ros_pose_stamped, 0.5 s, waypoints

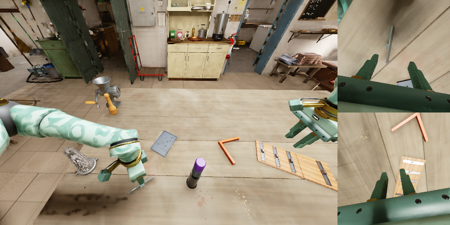R 389 -416 1016, 1 0 -100, 100 -3 1, 28. L 328 127 862, -1 0 -100, 85 52 -1, 67. Base. Camera 164 2 1341, 73 2 -68, 3 -100 0
right_pose: {position: {x: 0.3887, y: -0.4160, z: 1.0162}, orientation: {x: 0.719, y: 0.695, z: 0.001, w: 0.003}}
right_gripper: {position: 0.0277}
left_pose: {position: {x: 0.3279, y: 0.1272, z: 0.8623}, orientation: {x: -0.490, y: -0.872, z: 0.001, w: 0.005}}
left_gripper: {position: 0.0675}
base: {forward: 0.0000, left: 0.0000, turn_left: 0.000}

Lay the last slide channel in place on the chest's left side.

right_pose: {position: {x: 0.3858, y: -0.3984, z: 1.0329}, orientation: {x: 0.705, y: 0.709, z: 0.001, w: 0.003}}
left_pose: {position: {x: 0.3252, y: 0.1074, z: 0.8495}, orientation: {x: -0.472, y: -0.881, z: 0.001, w: 0.001}}
left_gripper: {position: 0.0735}
